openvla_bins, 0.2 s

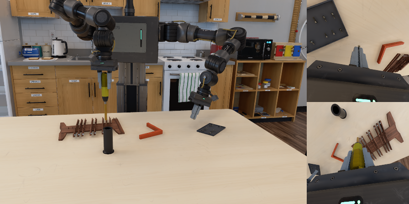R -219 -73 1165, -2 96 27, -98 -7 18, 29. L 206 75 1325, -34 92 17, -87 -25 -42, 2. Base. Camera 503, 2 -96 -27

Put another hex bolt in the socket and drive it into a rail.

128 128 128 128 128 128 0 95 126 115 107 157 155 0 128 128 128
